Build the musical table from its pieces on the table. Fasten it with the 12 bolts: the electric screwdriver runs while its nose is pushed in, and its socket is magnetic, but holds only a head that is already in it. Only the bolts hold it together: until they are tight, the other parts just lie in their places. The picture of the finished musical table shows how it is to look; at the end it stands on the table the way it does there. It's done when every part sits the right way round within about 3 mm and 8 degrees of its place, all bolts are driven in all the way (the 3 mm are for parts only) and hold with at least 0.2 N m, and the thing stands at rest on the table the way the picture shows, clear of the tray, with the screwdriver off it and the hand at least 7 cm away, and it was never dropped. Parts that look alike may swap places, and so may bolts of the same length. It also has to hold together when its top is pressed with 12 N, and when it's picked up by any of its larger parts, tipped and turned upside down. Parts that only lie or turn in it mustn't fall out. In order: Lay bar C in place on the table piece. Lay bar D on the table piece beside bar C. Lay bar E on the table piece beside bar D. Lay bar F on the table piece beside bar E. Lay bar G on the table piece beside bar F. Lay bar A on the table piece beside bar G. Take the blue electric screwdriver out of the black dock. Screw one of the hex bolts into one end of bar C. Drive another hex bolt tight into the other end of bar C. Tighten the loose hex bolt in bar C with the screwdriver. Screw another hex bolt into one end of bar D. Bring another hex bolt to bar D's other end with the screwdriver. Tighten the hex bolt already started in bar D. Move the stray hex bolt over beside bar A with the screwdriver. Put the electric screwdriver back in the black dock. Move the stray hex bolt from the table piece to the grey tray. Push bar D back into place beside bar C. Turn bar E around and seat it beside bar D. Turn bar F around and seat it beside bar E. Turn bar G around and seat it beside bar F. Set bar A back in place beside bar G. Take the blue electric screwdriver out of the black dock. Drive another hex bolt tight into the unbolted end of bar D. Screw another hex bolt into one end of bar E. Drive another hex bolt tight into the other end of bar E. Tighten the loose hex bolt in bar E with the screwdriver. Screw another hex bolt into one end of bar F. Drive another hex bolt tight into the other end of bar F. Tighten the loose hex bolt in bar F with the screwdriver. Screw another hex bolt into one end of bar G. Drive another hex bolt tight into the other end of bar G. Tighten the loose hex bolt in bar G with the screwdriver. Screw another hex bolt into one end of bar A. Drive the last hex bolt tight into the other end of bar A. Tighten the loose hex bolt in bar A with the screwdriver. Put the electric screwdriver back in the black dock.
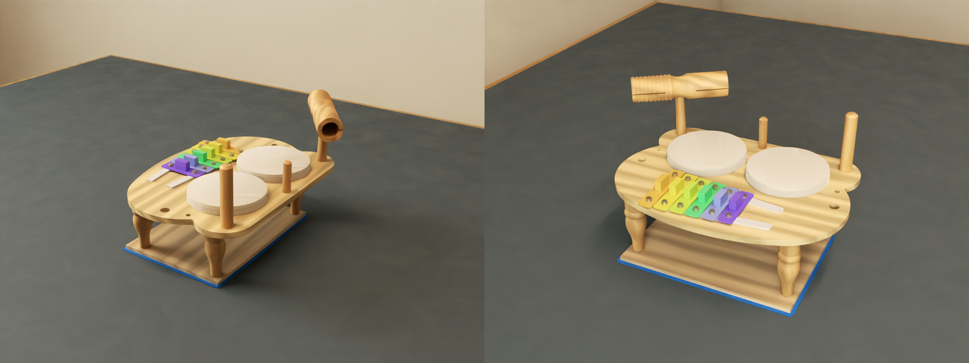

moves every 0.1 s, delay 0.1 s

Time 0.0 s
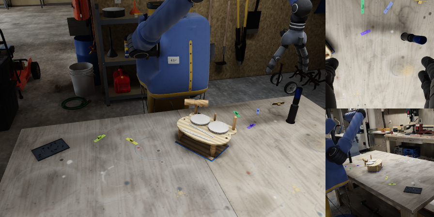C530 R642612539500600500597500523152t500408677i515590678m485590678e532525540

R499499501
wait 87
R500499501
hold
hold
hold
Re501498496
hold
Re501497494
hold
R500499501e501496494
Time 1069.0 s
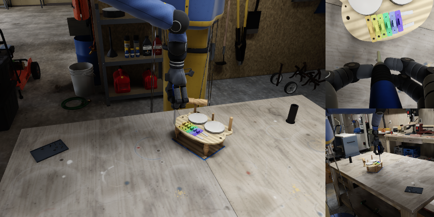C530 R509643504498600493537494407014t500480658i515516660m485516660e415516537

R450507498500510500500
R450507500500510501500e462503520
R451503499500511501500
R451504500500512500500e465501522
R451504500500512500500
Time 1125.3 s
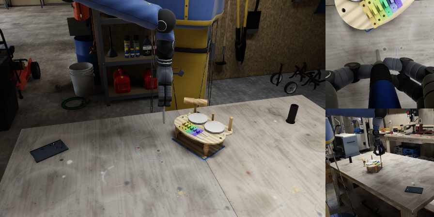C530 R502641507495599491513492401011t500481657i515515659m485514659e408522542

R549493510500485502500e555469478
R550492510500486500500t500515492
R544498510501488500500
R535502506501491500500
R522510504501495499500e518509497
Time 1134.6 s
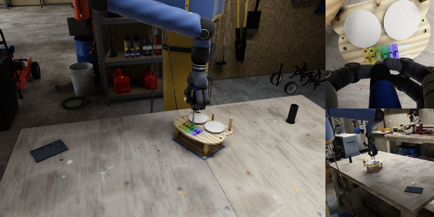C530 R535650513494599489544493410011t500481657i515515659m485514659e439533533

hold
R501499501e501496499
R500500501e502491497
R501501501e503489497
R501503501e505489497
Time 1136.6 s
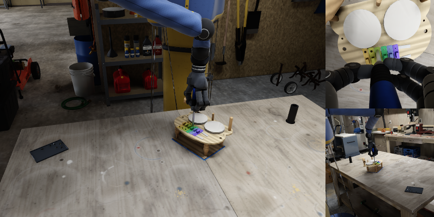C530 R535651513494599489544492411011t500481657i515515659m485514659e442522530

hold
hold
hold
hold
hold
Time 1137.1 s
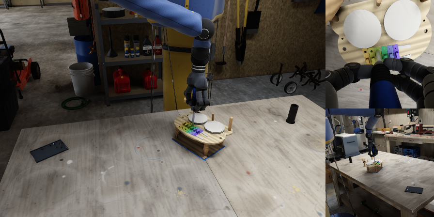C530 R535651513494599489544492411011t500481657i515515659m485514659e442522530

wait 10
R501502501
R501503501
Ri500486493
hold
hold
R500503500
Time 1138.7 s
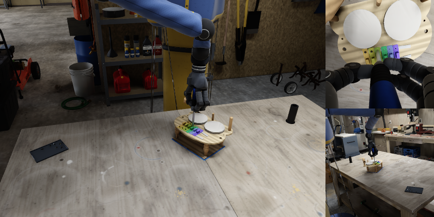C530 R535652513494599489544492411011t500481657i515515659m485514659e442522530

hold
hold
R501502501
R501503501
hold
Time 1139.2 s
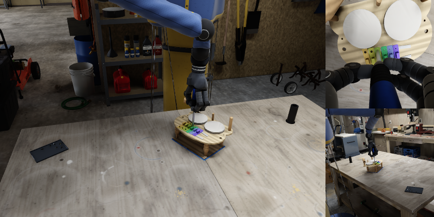C530 R535652513494599489544492411011t500481657i515515659m485514659e442523530

hold
hold
R500503501
hold
hold
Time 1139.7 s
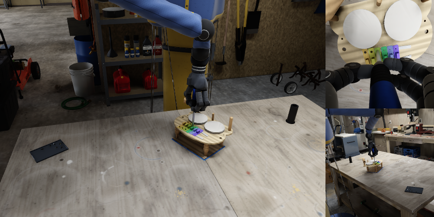C530 R535652513494599489544492411011t500481657i515515659m485514659e442523530

hold
R501503501
hold
hold
hold
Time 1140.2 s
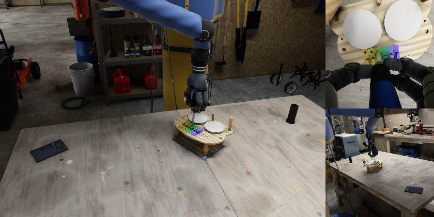C530 R535652513494599489544492411011t500481657i515515659m485514659e442523530

hold
hold
R501502501
R502500503
R502499504
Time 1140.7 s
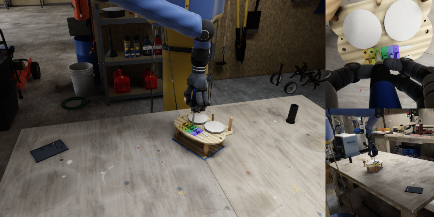C530 R535652514494599489544492411011t500481657i515515659m485514659e442523530

R502499505
R501499504
R501498502
R501498501
R501497501
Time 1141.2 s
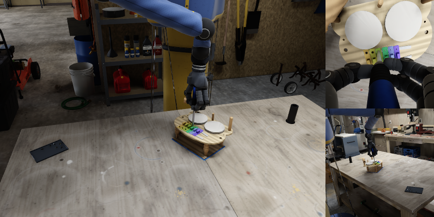C530 R535651515494599488544492411011t500481657i515515659m485514659e442523530

R501496501
R501495501
R501494501
hold
hold
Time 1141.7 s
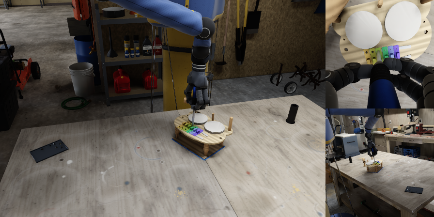C530 R535650515494599488544492411011t500481657i515515659m485514659e442522530

hold
R502499501t500515490
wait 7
Rm500490495
hold
hold
hold
hold
R501497501
R500492501
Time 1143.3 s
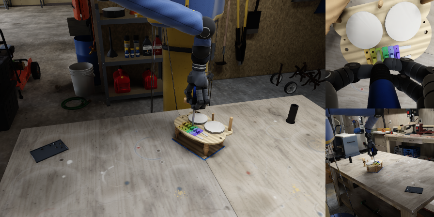C530 R535650515494599489544493410011t500481657i515515659m485514659e442522530

R497488497501500499500i500486492
R490488491502500498500
R483492485503500498500
R479497481503500498500e477496505
R480501482502500498500
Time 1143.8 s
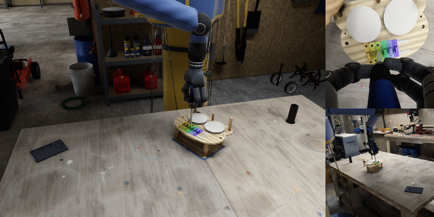C530 R531646511496600491544494410011t500481657i515515659m485514659e436519531

R489505488
R497507495501500499500
R501505498
R502502500
R502500501
